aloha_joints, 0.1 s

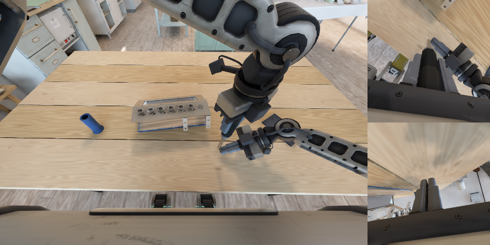R joints 14 65 -47 112 -70 52 -82, 299 -152 35, -7 80 -60, -100 -9 0, 2. L joints 119 -11 -106 95 -62 68 124, 297 -125 211, 0 0 -100, 47 -88 0, 28. Torso joints 388. Base. Head 0 55. Camera 112 0 490, 57 0 -82, 0 -100 0
[2.075, -0.189, -1.855, 1.650, -1.077, 1.192, 2.158, 0.25, 0.251, 1.135, -0.815, 1.963, -1.214, 0.909, -1.426, 0.02, 0.388, 0.000, 0.000, 0.000, 0.000, 0.961]

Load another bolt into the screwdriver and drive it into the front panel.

[2.059, -0.198, -1.875, 1.653, -1.094, 1.171, 2.166, 0.00, 0.268, 1.108, -0.836, 1.985, -1.265, 0.894, -1.366, 0.00, 0.388, 0.000, 0.000, 0.000, 0.000, 0.960]
